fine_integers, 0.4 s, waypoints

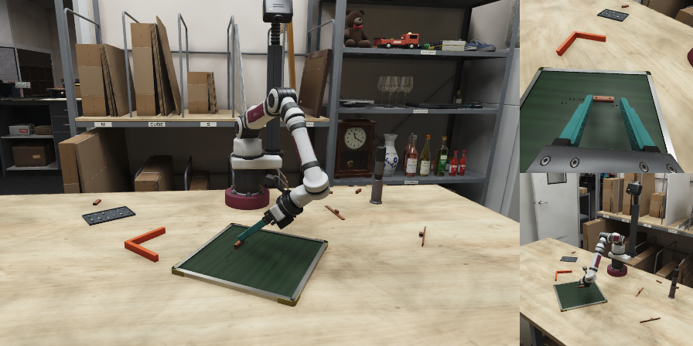R 381 -36 807, -37 -66 -66, -85 53 -6, 50. Camera 1264 -126 1212, -96 13 -25, 13 99 2
38146,-3643,80653,11168,-20821,5788,5030

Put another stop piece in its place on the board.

35089,7445,82957,10377,-23772,7756,5030
